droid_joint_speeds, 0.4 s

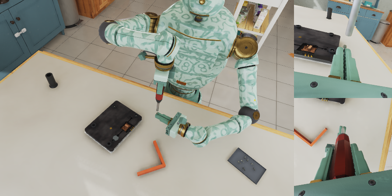R joints 122 17 -80 90 -119 131 110, 484 -39 1064, 0 0 -100, -98 -18 0, 30. L joints 57 28 -56 89 -69 66 -99, 485 -29 872, -21 -97 -10, -98 21 0, 2. Torso joints 214. Base. Camera 1017 98 1671, -59 -21 -78, -39 92 4

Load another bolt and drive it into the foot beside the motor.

[-0.06, 0.01, 0.00, 0.05, -0.02, -0.04, 0.05, 0.82, 0.00, 0.00, 0.00, 0.00, 0.00, 0.00, 0.00, 0.96, 0.000, 0.000, 0.000, 0.000]
